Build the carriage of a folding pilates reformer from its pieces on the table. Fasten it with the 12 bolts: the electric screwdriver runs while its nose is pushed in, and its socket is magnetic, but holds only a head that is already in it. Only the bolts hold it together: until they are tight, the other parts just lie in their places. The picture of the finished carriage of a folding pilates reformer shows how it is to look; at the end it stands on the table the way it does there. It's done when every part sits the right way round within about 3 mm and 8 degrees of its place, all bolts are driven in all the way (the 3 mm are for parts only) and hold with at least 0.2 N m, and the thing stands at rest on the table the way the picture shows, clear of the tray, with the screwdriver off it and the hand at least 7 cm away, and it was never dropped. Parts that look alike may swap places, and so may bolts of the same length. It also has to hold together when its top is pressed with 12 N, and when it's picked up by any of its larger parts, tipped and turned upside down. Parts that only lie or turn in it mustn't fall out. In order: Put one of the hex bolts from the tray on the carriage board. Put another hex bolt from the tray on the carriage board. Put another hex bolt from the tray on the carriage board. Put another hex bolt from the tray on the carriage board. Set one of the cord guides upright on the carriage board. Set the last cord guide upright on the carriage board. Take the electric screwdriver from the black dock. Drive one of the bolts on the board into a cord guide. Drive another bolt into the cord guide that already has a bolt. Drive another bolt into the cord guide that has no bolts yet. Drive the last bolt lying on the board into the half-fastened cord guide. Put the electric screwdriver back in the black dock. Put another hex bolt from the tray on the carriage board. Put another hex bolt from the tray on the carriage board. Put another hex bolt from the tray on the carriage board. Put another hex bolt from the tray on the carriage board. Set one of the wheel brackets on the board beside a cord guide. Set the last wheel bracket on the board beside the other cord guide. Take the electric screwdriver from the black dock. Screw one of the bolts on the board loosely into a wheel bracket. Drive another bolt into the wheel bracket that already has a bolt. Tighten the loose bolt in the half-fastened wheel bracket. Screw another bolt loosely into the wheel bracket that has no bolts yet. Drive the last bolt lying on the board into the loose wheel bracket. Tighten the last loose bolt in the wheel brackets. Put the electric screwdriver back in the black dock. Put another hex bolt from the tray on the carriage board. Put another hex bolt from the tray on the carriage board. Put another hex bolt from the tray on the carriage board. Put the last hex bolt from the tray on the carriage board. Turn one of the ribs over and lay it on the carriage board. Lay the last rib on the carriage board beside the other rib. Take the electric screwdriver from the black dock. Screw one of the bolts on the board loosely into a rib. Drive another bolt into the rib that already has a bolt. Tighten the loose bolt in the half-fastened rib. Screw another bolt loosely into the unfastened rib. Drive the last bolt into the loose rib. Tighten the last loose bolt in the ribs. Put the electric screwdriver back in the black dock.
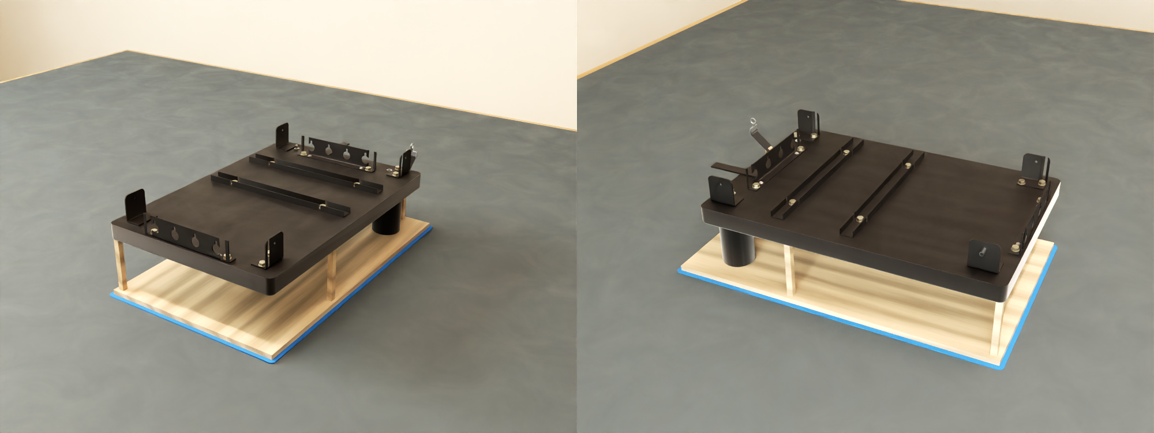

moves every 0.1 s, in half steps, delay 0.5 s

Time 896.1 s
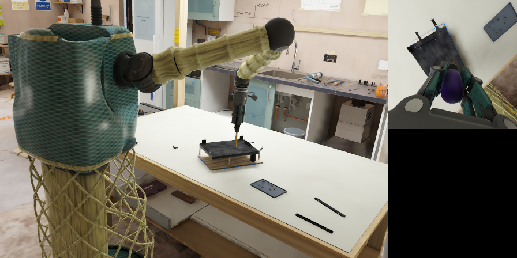C520 R559634668498600500463499407032e575519563

hold
hold
hold
hold
hold
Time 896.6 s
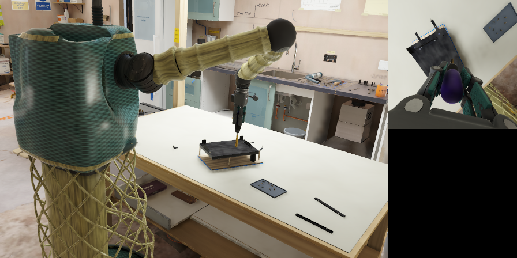C520 R560634668498600500463499407032e574519563

hold
hold
hold
hold
hold
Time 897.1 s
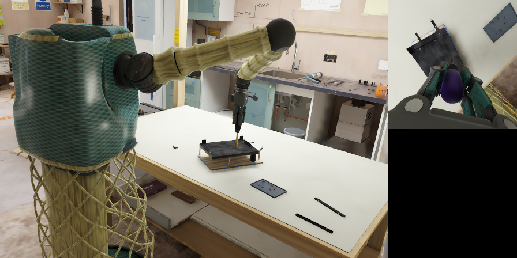C520 R560634667498600500463499407032e575519563

hold
hold
hold
hold
hold
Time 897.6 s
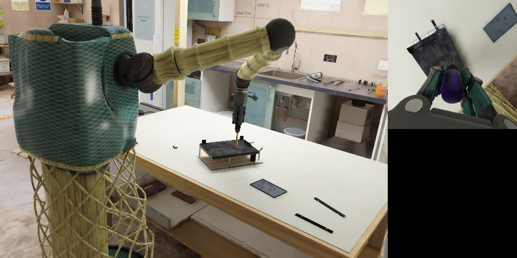C520 R560634668498600500463499407032e575519563

hold
hold
hold
hold
hold
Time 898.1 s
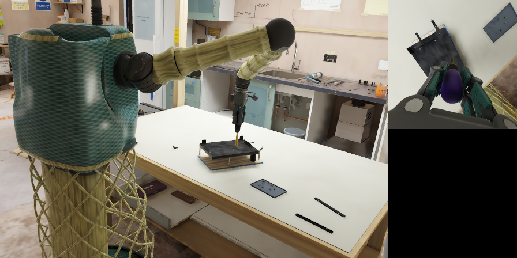C520 R560634668498600500463499407032e575519563

hold
hold
hold
hold
hold
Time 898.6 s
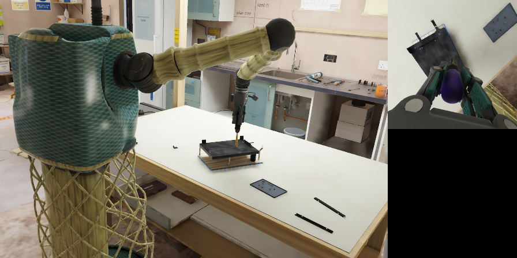C520 R560634668498600500463499407032e575519563

hold
hold
hold
hold
hold
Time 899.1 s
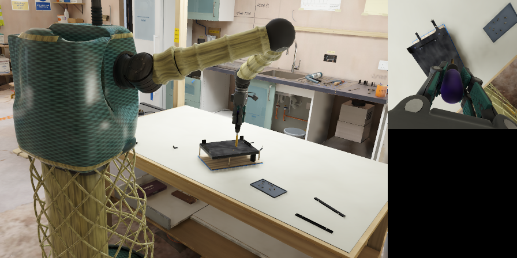C520 R560634668498600500463499407032e575519563

hold
hold
hold
hold
hold
